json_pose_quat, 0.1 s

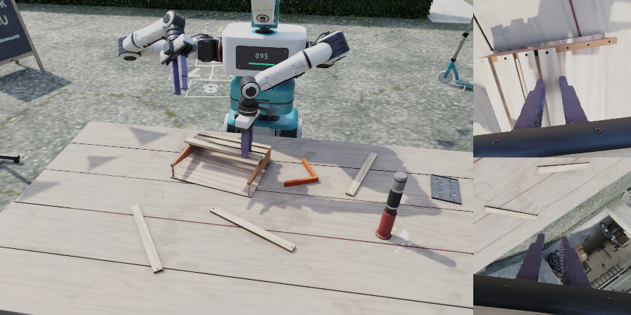R 483 -230 363, 75 25 -61, 25 75 62, 26. L 429 -17 102, -1 -2 -100, 98 -21 0, 25. Base. Camera 1597 128 875, -82 -13 -56, -16 99 0
{"right": {"position": [0.483, -0.230, 0.363], "rotation": [0.364, 0.253, 0.861, 0.251], "gripper": 0.026}, "left": {"position": [0.429, -0.017, 0.102], "rotation": [0.007, 0.779, 0.627, -0.009], "gripper": 0.025}, "base": [0.000, 0.000, 0.000]}

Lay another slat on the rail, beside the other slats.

{"left": {"position": [0.429, -0.017, 0.099], "rotation": [0.006, 0.778, 0.629, -0.006], "gripper": 0.015}}
